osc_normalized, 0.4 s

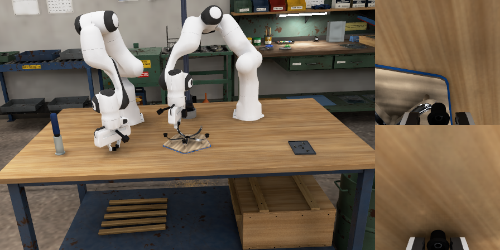R 460 -371 779, -1 0 -100, 77 -64 0, 27. L 313 -59 829, 0 0 -100, -96 26 0, 38. Camera 2078 5 1493, -93 -1 -36, 1 100 -4

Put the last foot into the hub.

[0.000, 0.000, 0.000, 0.000, 0.000, 0.000, 1.00, 0.000, 0.000, 0.012, 0.000, 0.000, 0.000, 0.06]
